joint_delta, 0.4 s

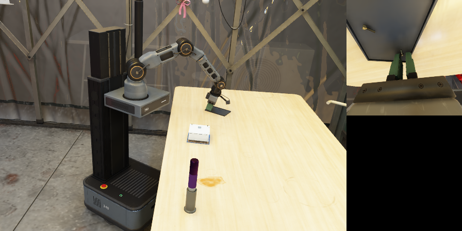R joints -47 58 80 9 56 21, 376 373 782, -26 -9 -96, 34 -94 -1, 11. Torso joints 494. Base. Camera 1255 -1430 1613, -49 77 -41, 83 56 5

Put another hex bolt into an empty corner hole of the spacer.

R499500500501499501500 B500500500
